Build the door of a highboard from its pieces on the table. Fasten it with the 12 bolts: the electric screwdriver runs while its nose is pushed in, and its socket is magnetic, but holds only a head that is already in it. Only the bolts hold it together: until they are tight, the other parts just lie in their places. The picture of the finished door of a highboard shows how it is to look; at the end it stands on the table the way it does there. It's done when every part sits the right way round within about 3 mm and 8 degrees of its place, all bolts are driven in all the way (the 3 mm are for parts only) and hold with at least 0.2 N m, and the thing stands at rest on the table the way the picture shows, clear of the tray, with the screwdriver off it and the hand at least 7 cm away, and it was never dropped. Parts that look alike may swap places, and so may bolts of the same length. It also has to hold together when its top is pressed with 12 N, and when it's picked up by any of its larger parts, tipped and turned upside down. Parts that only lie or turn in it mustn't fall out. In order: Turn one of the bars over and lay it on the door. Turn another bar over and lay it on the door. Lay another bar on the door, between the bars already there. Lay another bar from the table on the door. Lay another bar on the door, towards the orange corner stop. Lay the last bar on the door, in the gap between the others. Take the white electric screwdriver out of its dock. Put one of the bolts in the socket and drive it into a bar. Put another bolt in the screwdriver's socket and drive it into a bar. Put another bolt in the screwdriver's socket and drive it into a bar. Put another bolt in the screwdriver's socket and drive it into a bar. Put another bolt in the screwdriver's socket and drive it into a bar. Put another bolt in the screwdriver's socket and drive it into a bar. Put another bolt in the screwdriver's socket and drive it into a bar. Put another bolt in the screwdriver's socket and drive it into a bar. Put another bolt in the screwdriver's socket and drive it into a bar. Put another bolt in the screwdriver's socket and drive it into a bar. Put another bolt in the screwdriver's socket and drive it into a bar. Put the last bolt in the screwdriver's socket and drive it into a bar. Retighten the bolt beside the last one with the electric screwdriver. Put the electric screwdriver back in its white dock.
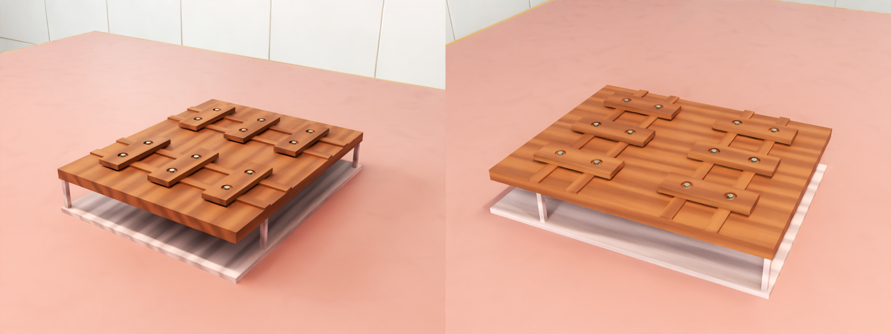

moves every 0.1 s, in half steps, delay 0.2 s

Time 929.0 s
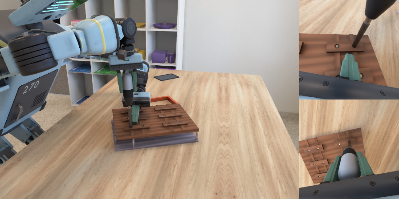C522 R479580466505600491402503479037e425535415 L483615473495557418400502507000e467577592

hold
hold
hold
hold
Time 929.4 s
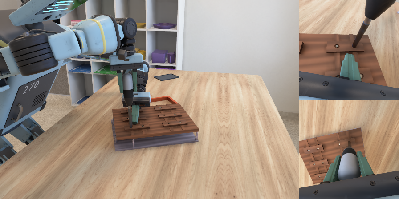C522 R479580466504600491402503479037e425535415 L483615473495557418400502507000e467577592

R519498506505500506500
R523498506
R525498506505502508500
R527498505
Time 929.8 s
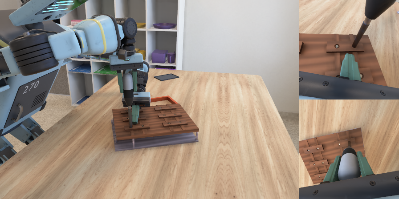C522 R479580466504600491402502478037e426535415 L483615473495557418400502507000e467577592

R529498505503502510500
R531498507
hold
R527498507503502508500
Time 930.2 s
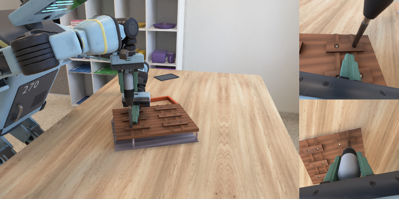C522 R480580466502600491402500479037e426535417 L483615473495558418400502507000e467577592

hold
hold
hold
hold
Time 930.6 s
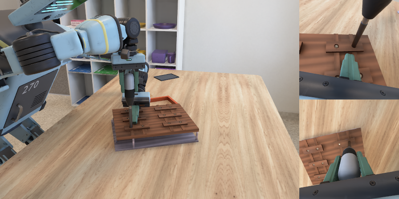C522 R480580466501600491402499479037e427535417 L483615473495558418400502507000e467577592

hold
hold
hold
R527498505
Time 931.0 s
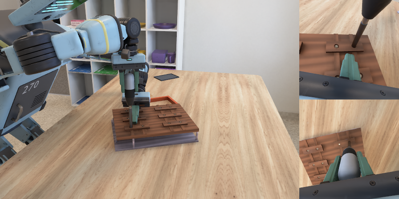C522 R480580466501600490402499479037e427535417 L483615473495558418400502507000e467577592

R529498505505502508500
R531498507
R533498507505502510500
R535498506503502510500
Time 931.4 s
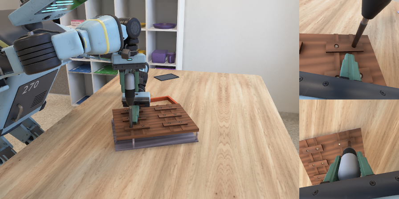C522 R480580466501600490402499478037e427535418 L483615473495558418400502507000e467577592

R535500508503504510500
R531498509503504512500
R527498507503502512500
hold
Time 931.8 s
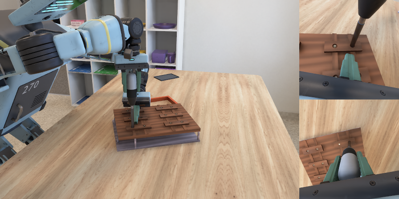C522 R482580467500600490402498479037e428535420 L483615473496558418400502507000e467577592

hold
hold
hold
hold
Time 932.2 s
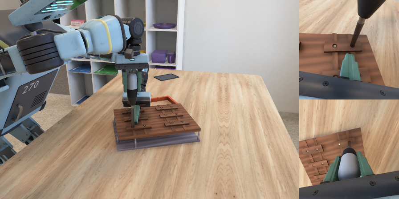C522 R482580467500600490402498479037e428535420 L483615473496558418400502507000e467577592

hold
hold
hold
R527498507
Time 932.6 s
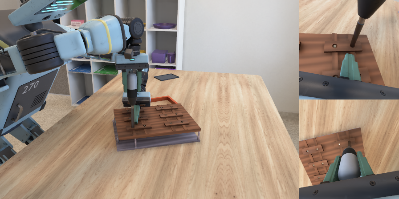C522 R482580467500600490402498479037e428535420 L483615473496558418400502507000e467577592

R531498507503502514500
R533498509
R533500509503504514500
R533500509504504516500
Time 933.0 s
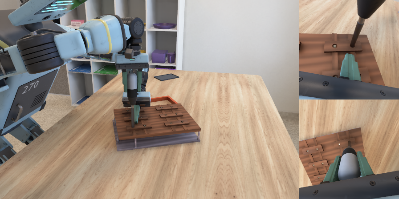C522 R483580467499600490402497478037e429535421 L484615473496558418400503507000e467577592

R533500509
hold
hold
hold
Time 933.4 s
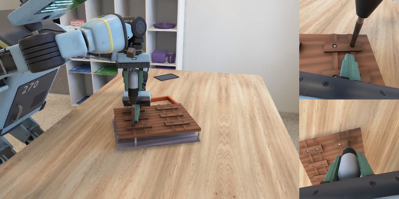C522 R483579467498599490402496479037e429535422 L484614473496557418400503506000e467577592

hold
hold
hold
hold
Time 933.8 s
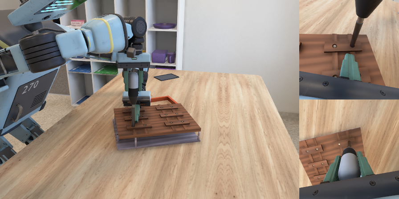C522 R483579467498599490402496479037e429535422 L484614473496557418400503506000e467577592

hold
hold
hold
R531502509
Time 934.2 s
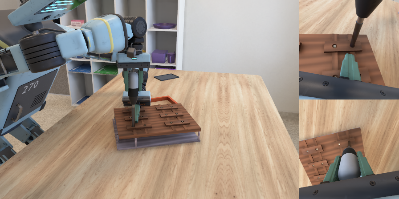C522 R483579467498599490402496479037e429535422 L484614473496557418400503506000e467577592

hold
hold
hold
hold
